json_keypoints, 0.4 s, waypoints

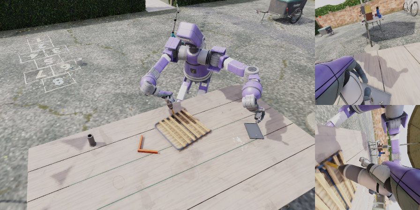R 614 23 173, 30 65 -70, -86 50 10, 0, tips 71 93 79, 21 37 84, 5 38 73, -12 43 47. L 469 593 129, 12 29 -95, 92 -38 1, 4, tips 18 -33 106, 18 -61 108, 7 -43 74, -10 -40 66. Base. Camera 1595 383 1063, -69 -33 -64, -43 90 -1
{"right": {"points": [578.3, -54.9, 257.3, 622.6, 18.3, 172.5, 605.3, 28.2, 174.4], "thumb": [70.6, 92.9, 78.7], "index": [21.0, 36.7, 83.6], "middle": [4.6, 38.2, 72.7], "ring": [-12.4, 42.6, 47.0]}, "left": {"points": [453.9, 558.9, 242.8, 479.9, 588.8, 128.9, 457.7, 597.9, 128.7], "thumb": [17.5, -33.3, 106.3], "index": [18.2, -61.2, 108.1], "middle": [6.6, -43.5, 74.0], "ring": [-10.0, -39.9, 66.0]}, "base": [0.0, 0.0, 0.000]}

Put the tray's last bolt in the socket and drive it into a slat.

{"right": {"points": [519.8, -29.3, 294.5, 584.8, 34.5, 215.7, 567.7, 44.3, 212.2], "thumb": [64.6, 95.4, 80.7], "index": [21.0, 35.6, 78.2], "middle": [5.4, 39.3, 65.8], "ring": [-12.3, 45.6, 47.3]}, "left": {"points": [453.2, 558.7, 243.0, 479.1, 588.6, 129.1, 457.1, 597.6, 129.0], "thumb": [17.5, -33.3, 106.6], "index": [18.1, -60.5, 108.1], "middle": [6.5, -43.6, 72.6], "ring": [-10.0, -40.3, 65.7]}, "base": [-0.2, 0.2, 0.000]}
